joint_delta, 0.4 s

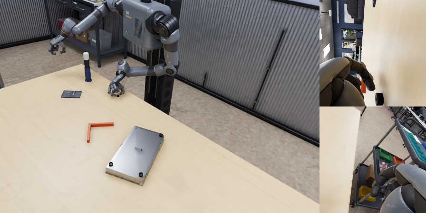R joints -32 78 1 120 36 -42 53, 449 -470 133, 0 0 -100, 97 -24 0, 15, tips 17 25 107, 26 68 109, 6 43 75, -13 41 67. L joints -24 0 -63 84 -83 -95 59, 270 52 14, 8 74 -67, -98 -6 -19, 15, tips 17 -25 107, 26 -68 109, 6 -44 74, -13 -40 67. Torso joints 697. Base. Camera 923 1168 848, -55 -60 -57, -77 63 9

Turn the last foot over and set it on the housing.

R500500500500501500500501t500500500i500500500m500500500r500500500 L508494503471496496509501t500500500i500500500m500500500r500500500 B500500500
